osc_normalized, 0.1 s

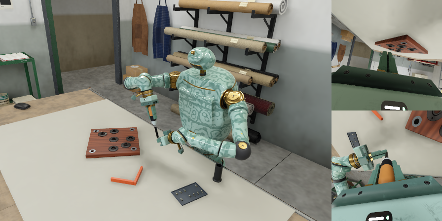R 451 -52 238, 1 41 -91, 0 -91 -41, 31. L 452 13 116, 0 -85 -53, 100 0 0, 3. Base. Camera 1249 939 863, -61 -68 -42, -75 66 4

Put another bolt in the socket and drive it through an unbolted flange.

[0.001, 0.002, -0.005, 0.000, 0.000, 0.000, 0.99, 0.000, 0.000, 0.000, 0.000, 0.000, 0.000, 1.00, 0.000, 0.000, 0.000]
